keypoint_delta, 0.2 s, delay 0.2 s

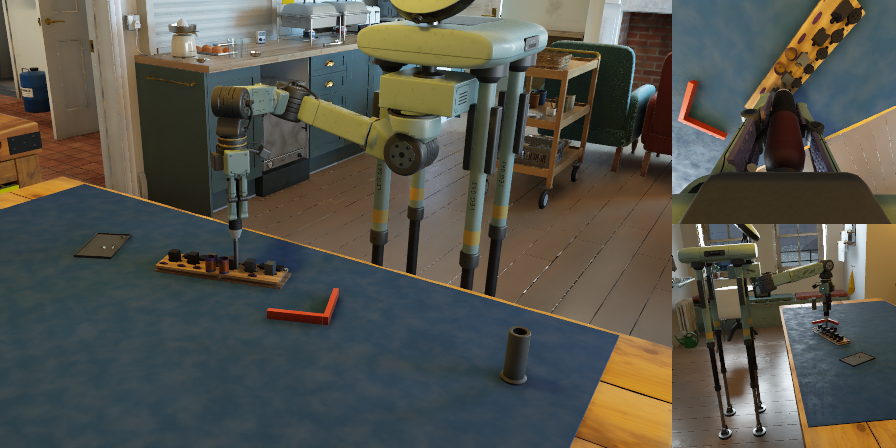R -219 535 1424, 0 100 1, -41 -1 91, 30. Base. Camera 707, 1 37 93, 100 -2 0

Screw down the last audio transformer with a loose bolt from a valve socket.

R520499495470500531495499477 B500500500
